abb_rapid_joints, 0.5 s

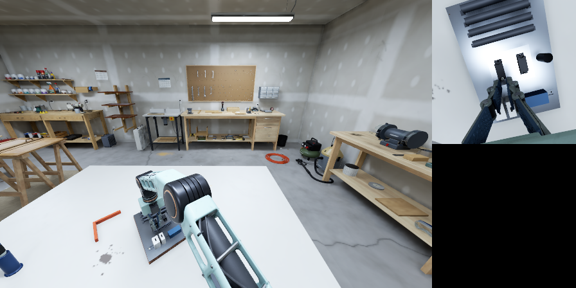R joints -38 59 7 58 -8 60 6, 541 437 68, 6 2 -100, 63 -78 2, 13. Torso joints 304. Base. Camera 13 135 719, 93 0 -37, 0 -100 0
MoveAbsJ [-37.8,59.3,7.0,57.6,-8.4,60.0,6.2], vmax, fine, tool0;
g_MoveTo 13.2;
Set_torso [304.2];
Set_base [0.0,0.0,0.0];

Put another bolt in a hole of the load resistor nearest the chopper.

MoveAbsJ [-35.2,51.2,7.9,69.3,-8.3,57.0,3.1], vmax, fine, tool0;
g_MoveTo 16.2;
